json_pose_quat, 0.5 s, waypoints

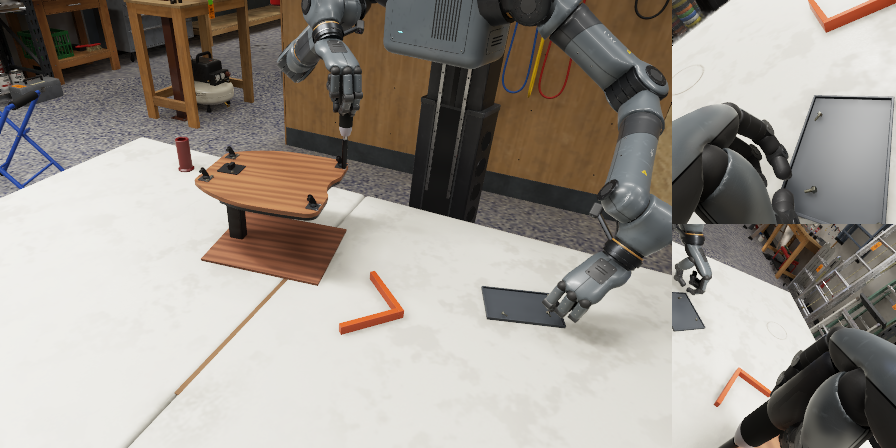R 461 26 1084, 10 10 -99, 46 88 13, 10, tips 4 34 120, 25 64 124, 6 58 122, -14 43 57. L 395 527 795, -14 -18 -97, -96 25 9, 0, tips 17 -34 107, 25 -58 109, 6 -44 75, -13 -41 67. Base. Camera 1197 638 1406, -64 -55 -54, -66 75 2
{"right": {"position": [0.461, 0.026, 1.084], "rotation": [0.036, 0.240, 0.968, 0.060], "gripper": 0.010, "thumb": [0.004, 0.034, 0.120], "index": [0.025, 0.064, 0.124], "middle": [0.006, 0.058, 0.122], "ring": [-0.014, 0.043, 0.057]}, "left": {"position": [0.395, 0.527, 0.795], "rotation": [0.110, 0.611, -0.784, 0.028], "gripper": 0.000, "thumb": [0.017, -0.034, 0.107], "index": [0.025, -0.058, 0.109], "middle": [0.006, -0.044, 0.075], "ring": [-0.013, -0.041, 0.067]}, "base": [0.000, 0.000, 0.000]}

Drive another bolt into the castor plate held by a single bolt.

{"right": {"position": [0.460, 0.026, 1.067], "rotation": [0.022, 0.240, 0.969, 0.053], "gripper": 0.019, "thumb": [0.004, 0.029, 0.120], "index": [0.025, 0.070, 0.124], "middle": [0.006, 0.063, 0.123], "ring": [-0.013, 0.042, 0.057]}, "left": {"position": [0.396, 0.527, 0.794], "rotation": [0.111, 0.611, -0.784, 0.028], "thumb": [0.018, -0.034, 0.107], "middle": [0.006, -0.044, 0.074]}}
